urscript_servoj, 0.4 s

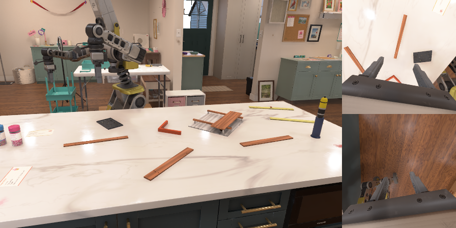R joints 45 65 -41 110 -104 103 35, 400 -340 144, 0 0 -100, 1 -100 0, 57. L joints 105 75 -79 64 -98 115 151, 396 579 318, 0 0 -100, -29 -96 0, 80. Torso joints 387. Base. Camera 835 1673 559, -59 -74 -34, -79 62 2
servoj([0.7895, 1.1366, -0.7075, 1.9135, -1.8179, 1.7905, 0.6053]) # right
rq_move(123) # right
servoj([1.8370, 1.3032, -1.3821, 1.1123, -1.7100, 2.0010, 2.6298]) # left
rq_move(69) # left
set_torso([0.387])
set_base([0.000, 0.000, 0.0000])

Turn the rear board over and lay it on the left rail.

servoj([0.7902, 1.1360, -0.7076, 1.9127, -1.8177, 1.7913, 0.6043]) # right
servoj([1.7665, 1.3384, -1.3938, 1.1555, -1.6799, 1.9253, 2.6460]) # left
set_base([0.000, 0.000, -0.0003])
